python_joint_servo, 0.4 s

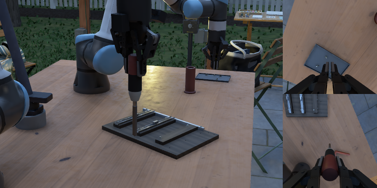R joints -3 -17 110 94 89 -63, 434 -300 1069, 1 2 -100, 87 -50 0, 31. L joints -43 17 113 129 90 76, 535 676 837, -1 -1 -100, -87 -49 1, 6. Camera 687 -1263 1324, -23 92 -31, 97 24 0
right.servo_j([-0.051, -0.304, 1.928, 1.635, 1.552, -1.102])
right.gripper.move(0.031)
left.servo_j([-0.748, 0.298, 1.970, 2.259, 1.567, 1.334])
left.gripper.move(0.006)

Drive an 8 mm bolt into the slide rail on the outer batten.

right.servo_j([-0.051, -0.303, 1.924, 1.631, 1.553, -1.101])
right.gripper.move(0.010)
left.servo_j([-0.763, 0.359, 1.965, 2.322, 1.573, 1.385])
left.gripper.move(0.008)
